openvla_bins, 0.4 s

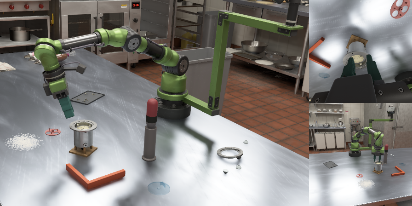R -281 28 1315, 24 88 41, -23 -36 90, 29. Camera 657, 6 -93 -36

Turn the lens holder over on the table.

103 130 174 124 214 114 136
